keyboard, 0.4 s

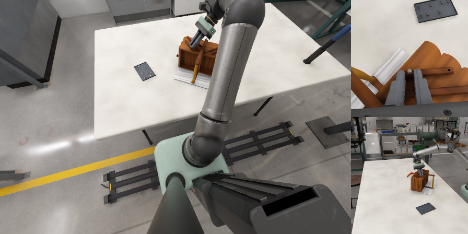R 99 443 645, -59 76 -29, -41 2 91, 13. Base. Camera 616, 0 91 40, 100 0 0

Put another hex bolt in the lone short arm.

> r10
